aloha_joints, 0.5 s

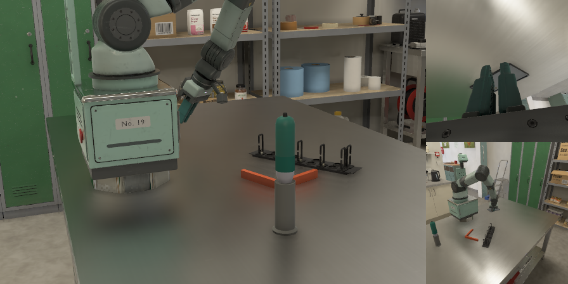R joints -1 59 40 126 -15 16 -89, 205 259 86, -41 34 -84, -72 -69 7, 11. Camera -203 -1332 449, 29 92 -26, 95 -31 -3
[-0.017, 1.034, 0.703, 2.204, -0.264, 0.274, -1.559, 0.12]

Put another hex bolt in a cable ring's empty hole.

[-0.116, 1.261, 0.834, 2.131, -0.249, 0.174, -1.552, 0.12]
